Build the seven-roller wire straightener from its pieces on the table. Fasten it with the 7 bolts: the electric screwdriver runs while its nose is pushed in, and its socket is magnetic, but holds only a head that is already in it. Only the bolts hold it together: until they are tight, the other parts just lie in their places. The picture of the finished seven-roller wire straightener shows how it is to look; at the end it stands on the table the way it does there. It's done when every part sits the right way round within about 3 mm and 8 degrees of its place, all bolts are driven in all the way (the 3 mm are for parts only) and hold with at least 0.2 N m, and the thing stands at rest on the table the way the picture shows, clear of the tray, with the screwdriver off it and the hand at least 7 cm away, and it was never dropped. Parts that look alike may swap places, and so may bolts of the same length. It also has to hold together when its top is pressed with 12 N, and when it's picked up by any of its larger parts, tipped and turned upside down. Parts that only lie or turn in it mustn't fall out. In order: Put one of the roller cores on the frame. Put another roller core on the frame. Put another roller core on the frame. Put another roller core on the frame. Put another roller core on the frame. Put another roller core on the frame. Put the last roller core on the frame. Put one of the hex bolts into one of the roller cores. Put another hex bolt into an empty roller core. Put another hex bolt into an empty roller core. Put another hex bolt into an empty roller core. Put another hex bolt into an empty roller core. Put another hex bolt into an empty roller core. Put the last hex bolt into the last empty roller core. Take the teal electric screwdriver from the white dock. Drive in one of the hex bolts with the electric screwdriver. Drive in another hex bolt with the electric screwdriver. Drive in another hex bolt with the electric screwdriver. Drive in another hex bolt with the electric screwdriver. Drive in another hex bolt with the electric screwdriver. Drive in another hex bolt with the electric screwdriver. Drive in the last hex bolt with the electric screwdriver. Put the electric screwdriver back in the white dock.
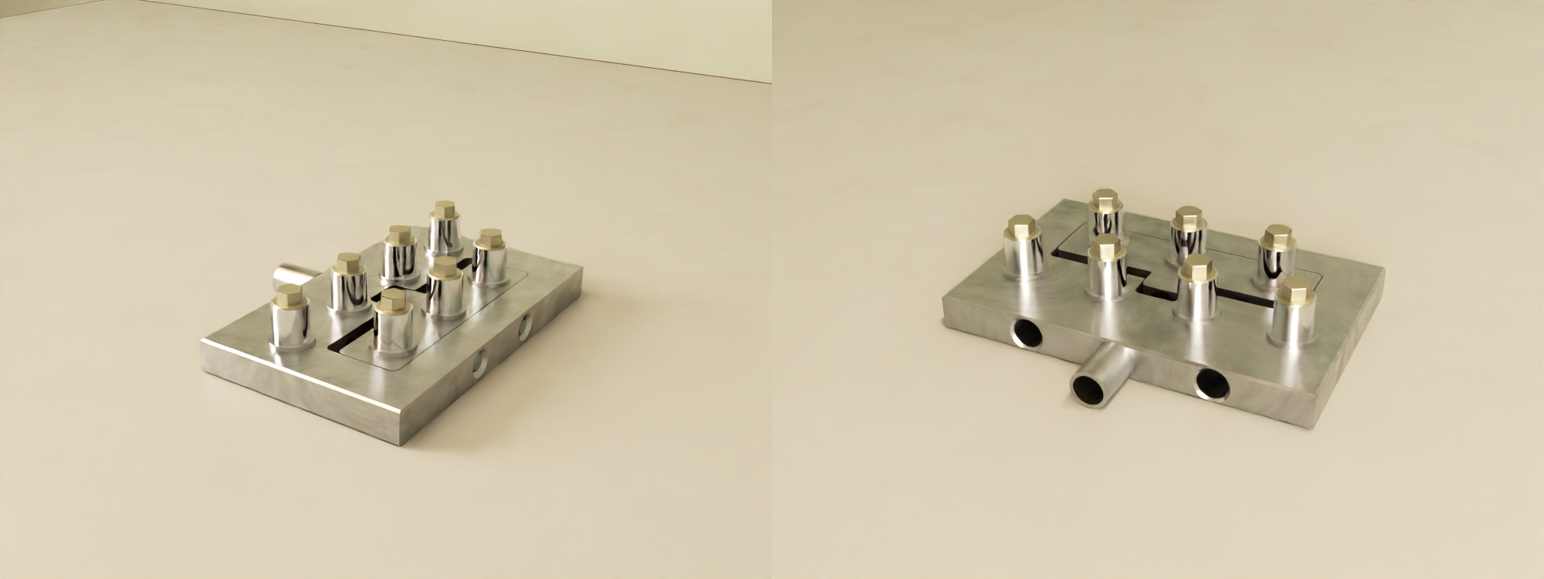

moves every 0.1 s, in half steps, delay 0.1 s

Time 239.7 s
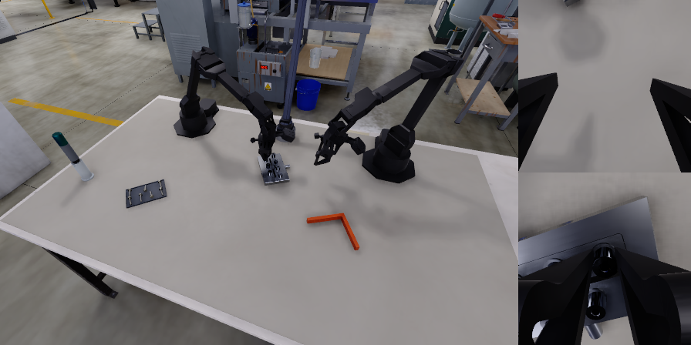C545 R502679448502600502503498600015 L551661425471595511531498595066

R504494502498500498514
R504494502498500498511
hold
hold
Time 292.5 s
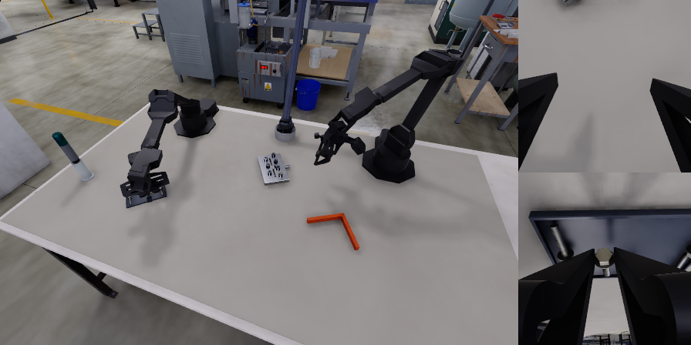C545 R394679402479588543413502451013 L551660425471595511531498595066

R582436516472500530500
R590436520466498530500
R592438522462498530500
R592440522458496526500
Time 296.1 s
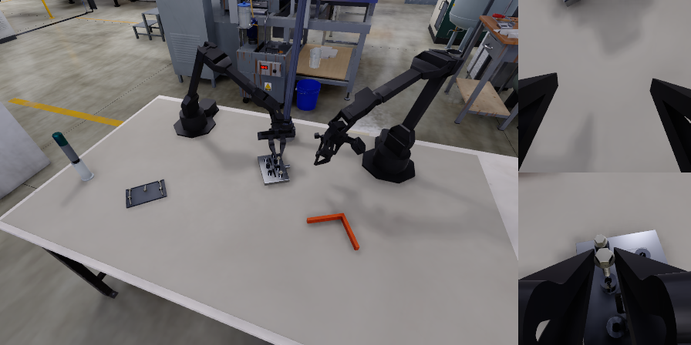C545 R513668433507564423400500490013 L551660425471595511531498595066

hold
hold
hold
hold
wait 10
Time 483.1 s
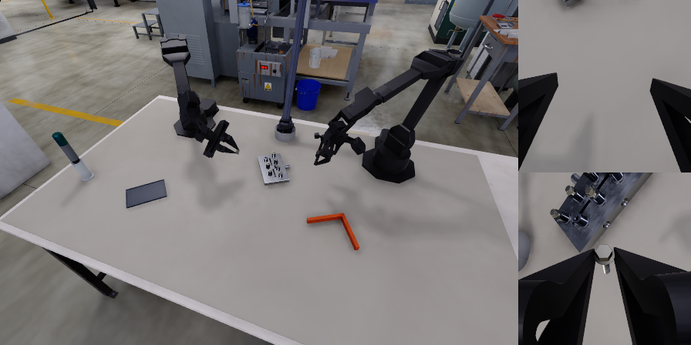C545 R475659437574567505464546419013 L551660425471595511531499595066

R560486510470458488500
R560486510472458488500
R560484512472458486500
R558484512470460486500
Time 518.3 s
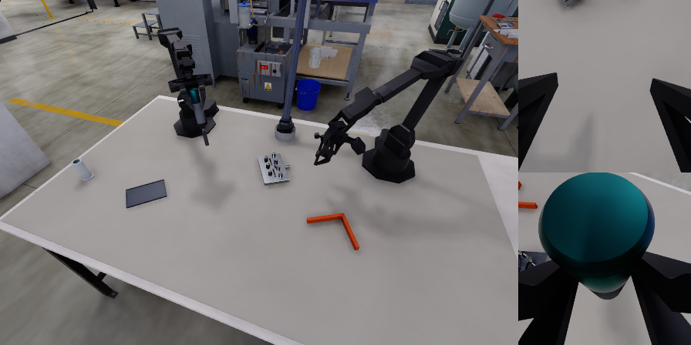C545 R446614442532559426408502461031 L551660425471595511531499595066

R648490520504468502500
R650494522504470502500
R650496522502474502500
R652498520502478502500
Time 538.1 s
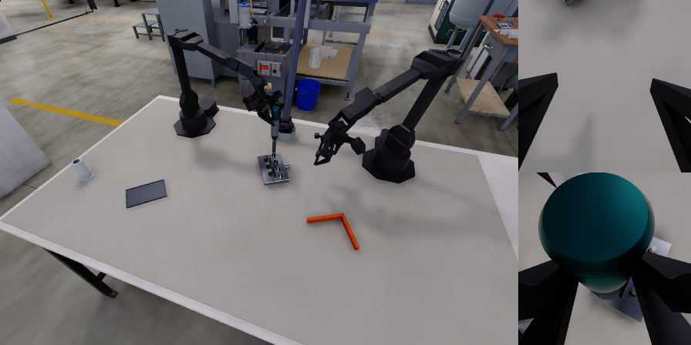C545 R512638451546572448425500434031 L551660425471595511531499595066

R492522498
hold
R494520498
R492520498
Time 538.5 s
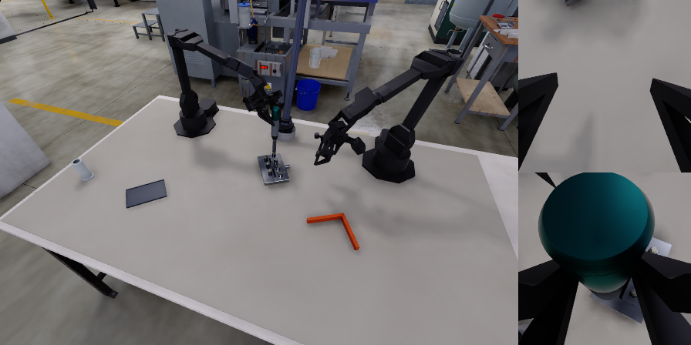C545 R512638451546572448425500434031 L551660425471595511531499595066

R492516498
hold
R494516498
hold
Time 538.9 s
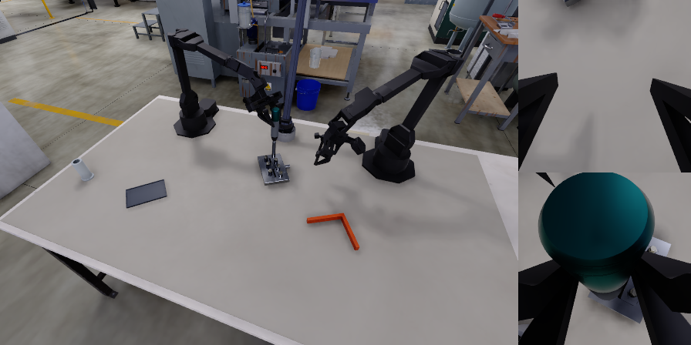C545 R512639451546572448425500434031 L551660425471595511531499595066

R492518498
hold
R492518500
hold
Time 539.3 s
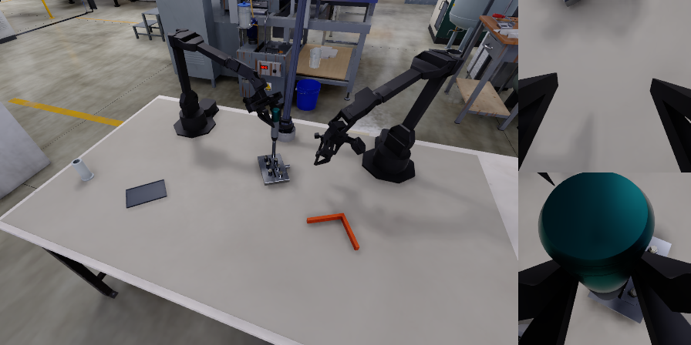C545 R512640451546572448425500434031 L551660425471595511531499595066

R492518498
R492518498
hold
R492518498
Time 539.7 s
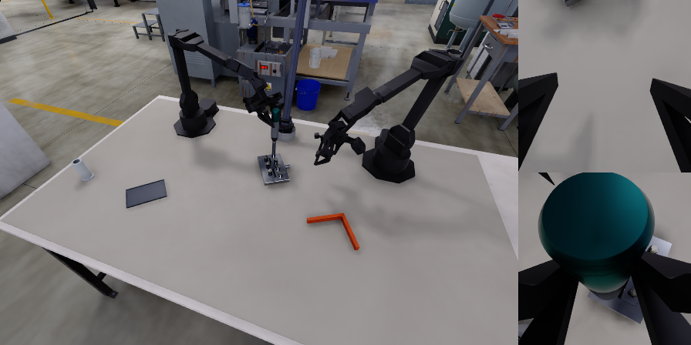C545 R512640451546572448425500434031 L551660425471595511531499595066

R492518498
R492518500
hold
R492518500
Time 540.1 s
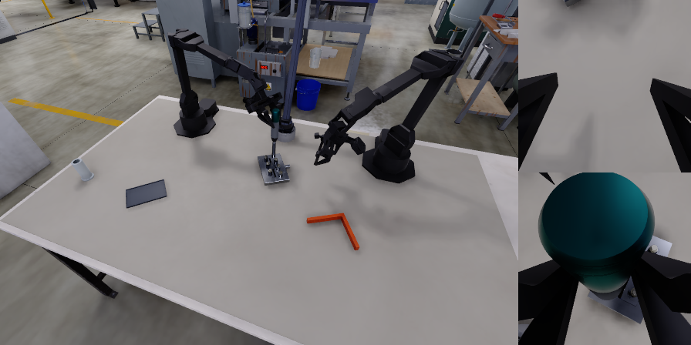C545 R512640451546572448425500434031 L551660425471595511531499595066

hold
R492518500
R492518500
R492520500
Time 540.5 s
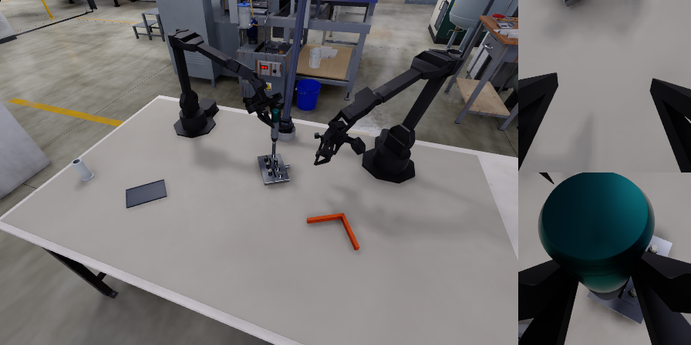C545 R512640451546572448425500434031 L551660425471595511531499595066

R492520500504502506500
hold
hold
hold
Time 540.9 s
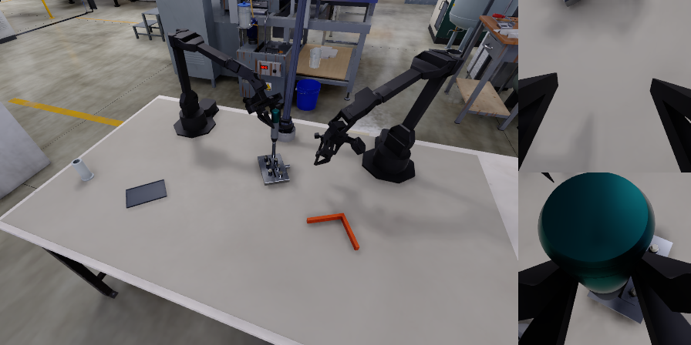C545 R512641451546572448425499433031 L551660425471595511531499595066

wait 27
R494508498502502502500
R502472496498502496500
R508438492492500488500
R508428492
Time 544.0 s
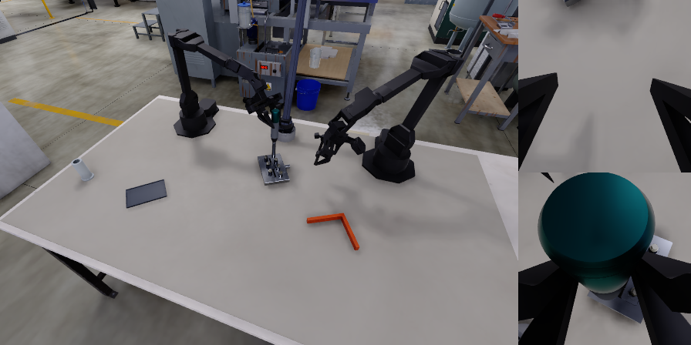C545 R512640451545573448425500434031 L551660425471595511531499595066

R506426492
R502418490490498486500
R496414488490500484500
R488412482490500484500
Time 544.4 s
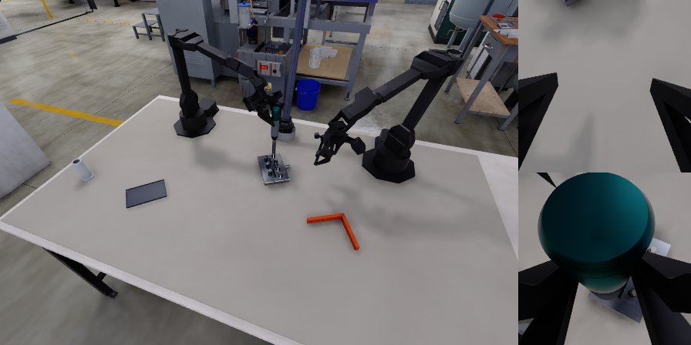C545 R512637451546572448426499433031 L551660425471595511531499595066

R480416478
R472430476
R468440478
R466450478
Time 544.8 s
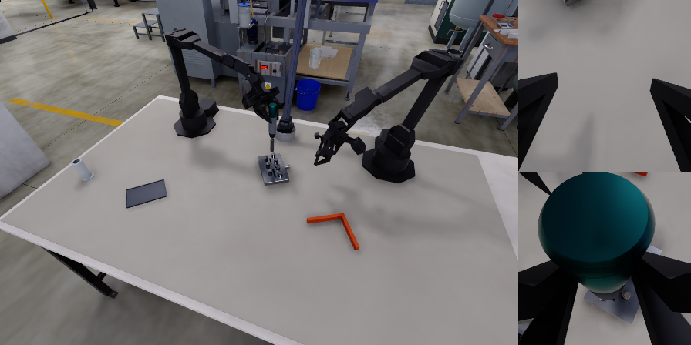C545 R509633449547571447426500433031 L551660425471595511531499595066

R468460478492500490500
R472464480
R478468482494500492500
R486474486496500494500
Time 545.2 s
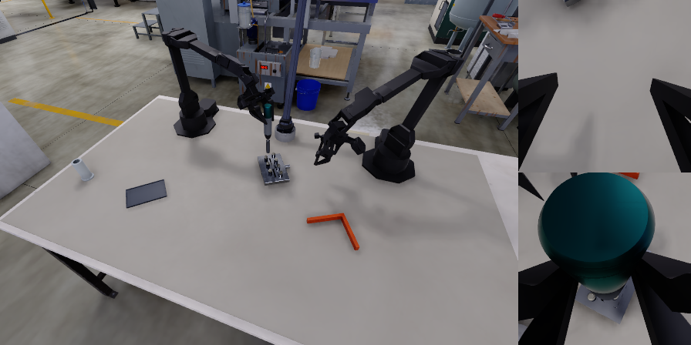C545 R504633446548570447426500433031 L551660425471595511531499595066

R492482488496500496500
R496486490496502496500
R500490492
hold
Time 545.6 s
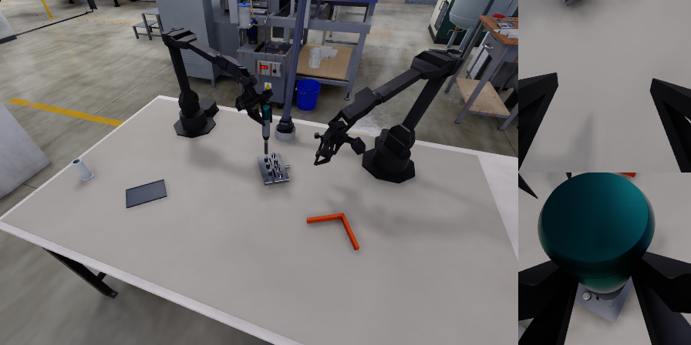C545 R503633445547570447425500433031 L551660425471595511531499595066

R502488494
hold
hold
hold
hold
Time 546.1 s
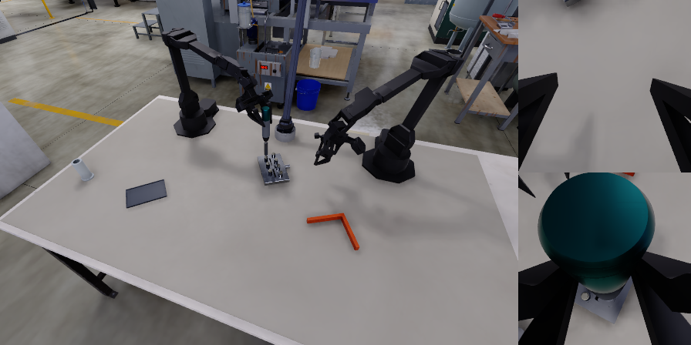C545 R503634445547570447425500434031 L551660425471595511531499595066

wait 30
R506478494496502494500
R508476492498504492500
R508478492498504492500
R508478492498504492500
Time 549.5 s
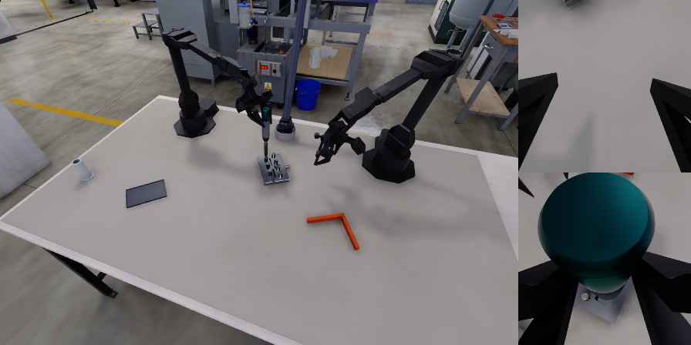C545 R503635445547571447424500435031 L551660425471595511531499595066

R508476492
R508476492496504494500
R508476492
R510478494496500496500
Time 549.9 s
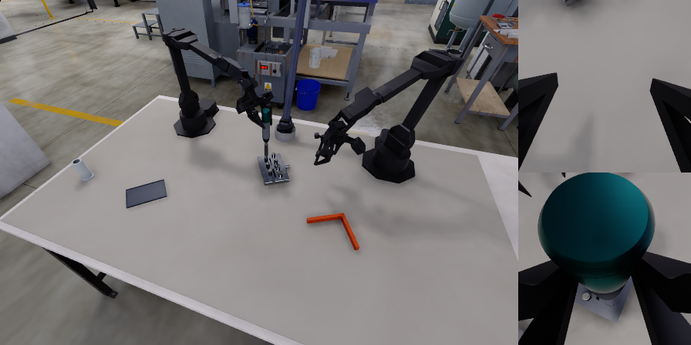C545 R503636444545571447423501436031 L551660425471595511531499595066

R510480496
R510484496498498496500
R508482496
R508480496
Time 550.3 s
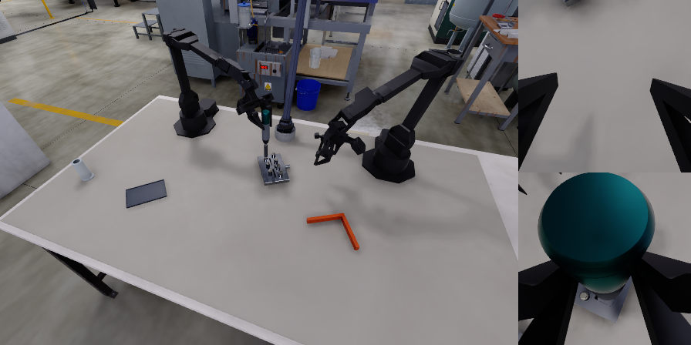C545 R503637444545572447423501436031 L551660425471595511531499595066

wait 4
R506476496496500496500
R504478498498500498500
R502484498
R502492494500500500500
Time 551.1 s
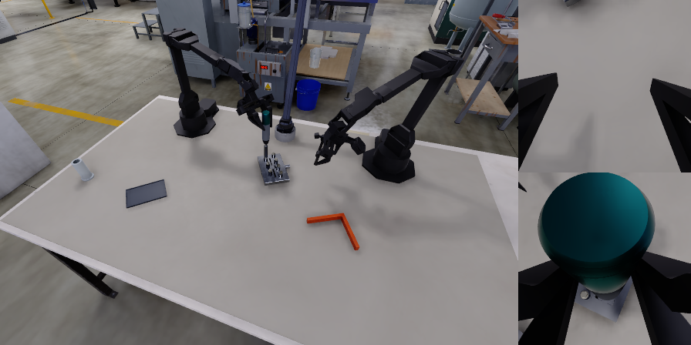C545 R503638444544573447423501436031 L551660425471595511531499595066

R502500492500500500500
R502506490502500502500
R500512492502502502500
R496516496502502502500
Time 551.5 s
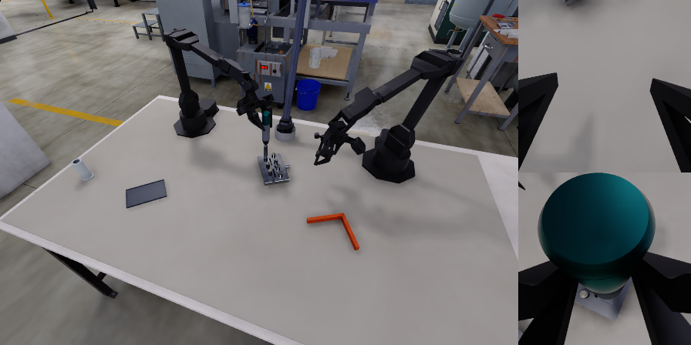C545 R503639444544573448423501436031 L551660425471595511531499595066

R492518498
hold
hold
R492512498
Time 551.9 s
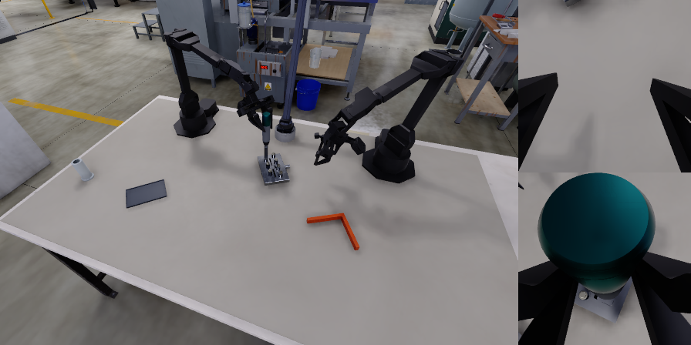C545 R503639444544573448423501436031 L551660425471595511531499595066

R492512498502502502500
hold
hold
R494512498
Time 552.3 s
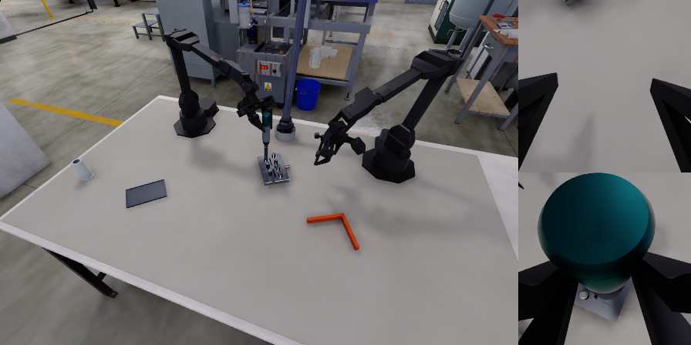C545 R503640444544573448423501436031 L551660425471595511531499595066

R494514498
hold
R494514498
R494514498
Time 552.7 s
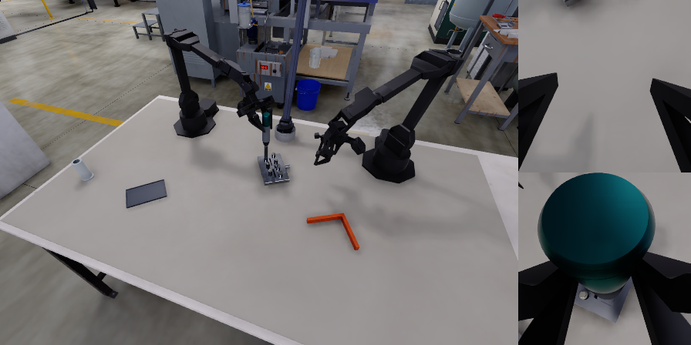C545 R503640444544573448423501436031 L551660425471595511531499595066

R494514498
hold
R494514498
R494514498
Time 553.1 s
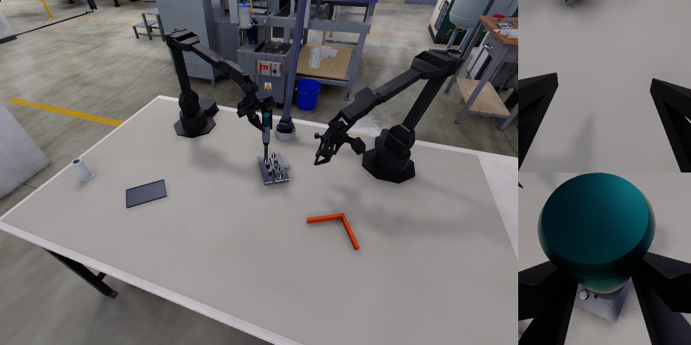C545 R503640444544573448423501436031 L551660425471595511531499595066

R494516498
hold
R494516498
hold
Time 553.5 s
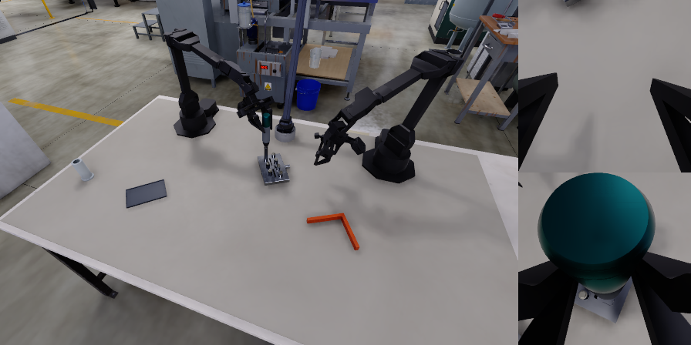C545 R503640444544573448423501436031 L551660425471595511531499595066

R494516498504502504500
hold
hold
R492516498
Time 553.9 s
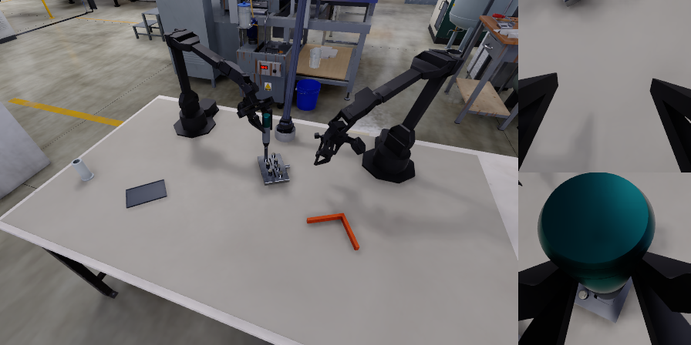C545 R503641444544573448423501436031 L551660425471595511531499595066

hold
hold
R492518498
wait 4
R492520498
hold
hold
R492520498504504504500
hold
hold
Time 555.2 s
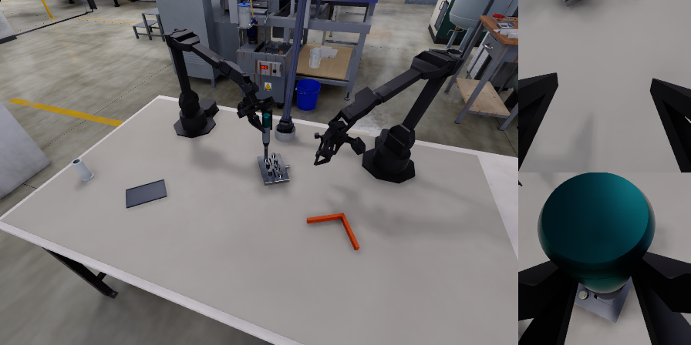C545 R503641444544573448423501436031 L551660425471595511531499595066

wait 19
R494508498502502502500
R500470494496500494500
R506438492492500488500
R508428492490500488500
R510430492
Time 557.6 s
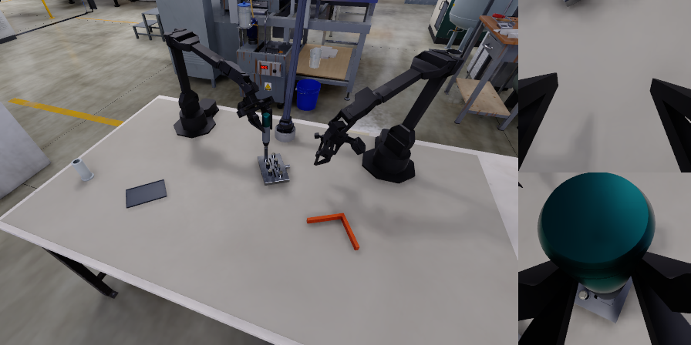C545 R503640444544573448423501436031 L551660425471595511531499595066

R518430494
R524432494490498490500
R534436492
R540442494
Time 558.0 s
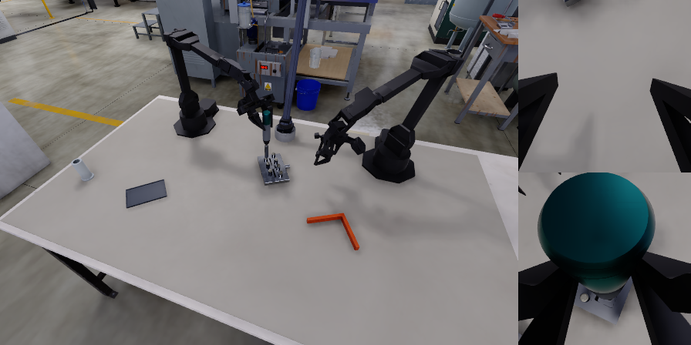C545 R504637443544572447422501437031 L551660425471595511531499595066

R544450492
R546454492
R546458492
R544462492492498492500
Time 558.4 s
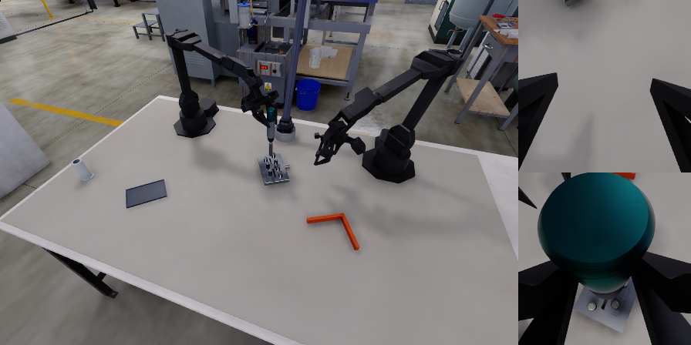C545 R509633442545571446423501436031 L551660425471595511531499595066

R540466492
R532472494494498494500
R524478496
R516484498496498496500
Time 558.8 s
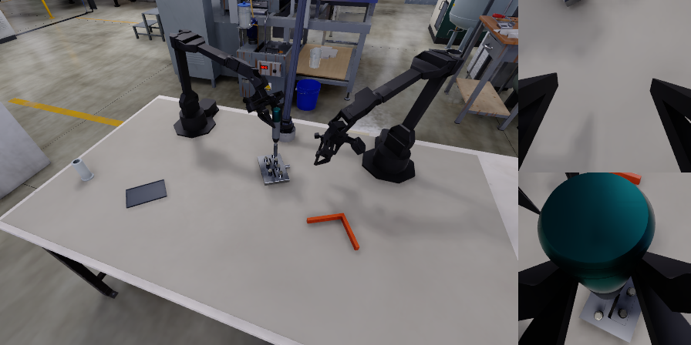C545 R513634441545571446423500436031 L551660425471595511531499595066

R510482500
R510480500
hold
R508478502
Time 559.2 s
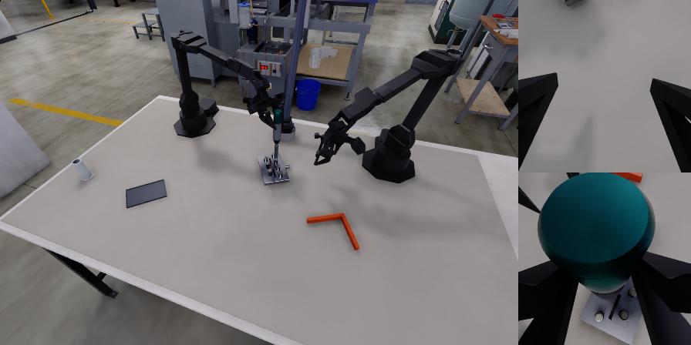C545 R513635441545572446423500436031 L551660425471595511531499595066

hold
hold
hold
hold
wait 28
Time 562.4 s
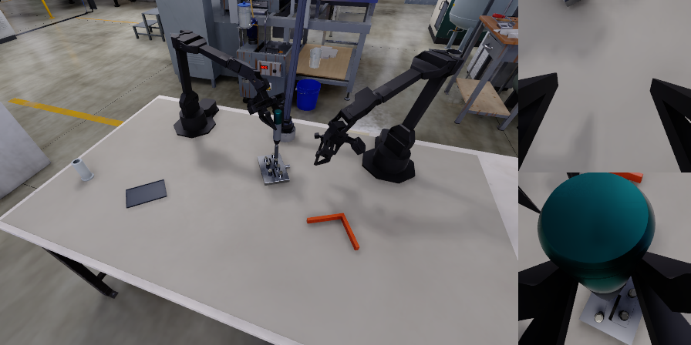C545 R513636441545571446423500436031 L551660425471595511531499595066

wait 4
R508474500496500494500
R508472496
R508472494496502492500
R508472492
R508472492496504492500
R508472492
R510474494
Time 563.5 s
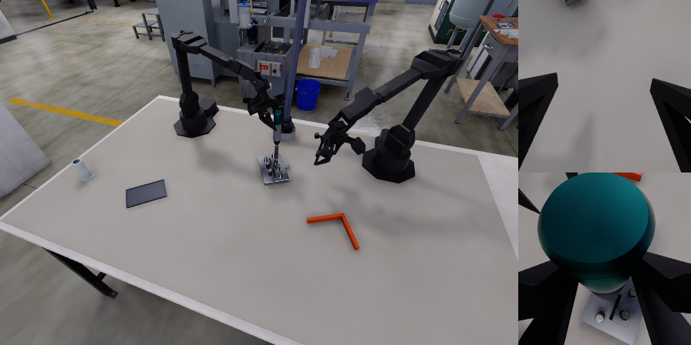C545 R513636441544572446422500437031 L551660425471595511531499595066

R510474496496500494500
R510476496496498496500
R508480498498498496500
R508484498
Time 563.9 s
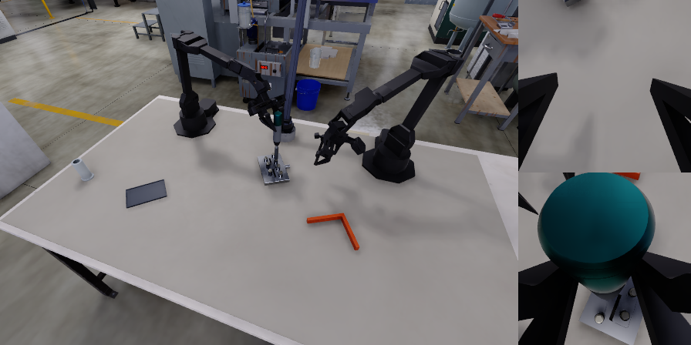C545 R513637441543572446422501438031 L551660425471595511531499595066

R506484498
hold
hold
hold
